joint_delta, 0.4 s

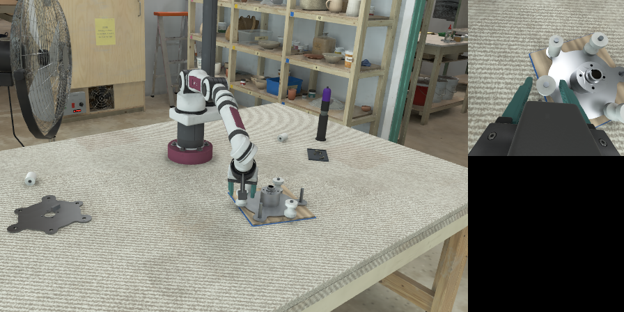R joints 21 76 40 -30 124 160, 418 -97 807, -45 42 -79, 70 71 -2, 52. Camera 1332 -920 1419, -70 60 -37, 63 77 6

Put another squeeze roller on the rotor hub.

R500493504498503499500
